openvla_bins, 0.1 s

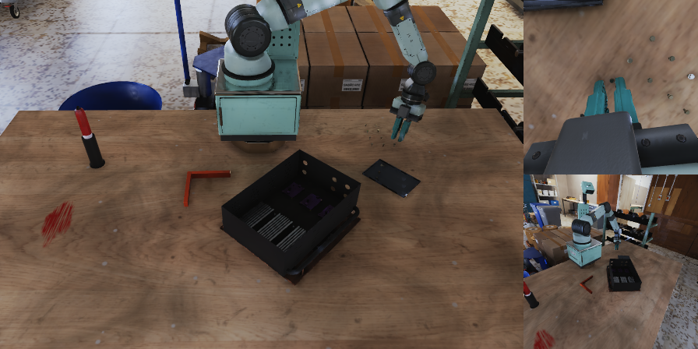R 453 -127 1412, -17 86 48, -79 -41 46, 14. Camera 897, 0 -74 -67

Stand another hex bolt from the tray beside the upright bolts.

126 129 125 134 136 129 43
